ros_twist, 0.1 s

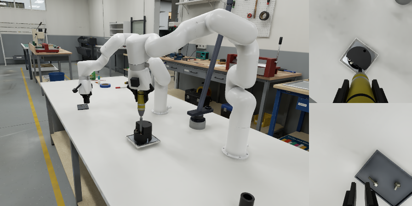R 503 -650 826, 1 17 -99, 44 -88 -15, 14. L 425 36 1019, -22 -15 -96, -60 80 1, 36. Camera 908 894 1305, -52 -80 -30, -84 54 3

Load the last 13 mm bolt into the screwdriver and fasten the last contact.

right_twist: {linear: {x: 0.022, y: -0.156, z: -0.020}, angular: {x: -0.40, y: 0.07, z: -0.41}}
right_gripper: {position: 0.014}
left_twist: {linear: {x: 0.000, y: 0.001, z: 0.000}, angular: {x: 0.00, y: 0.00, z: 0.00}}
left_gripper: {position: 0.000}
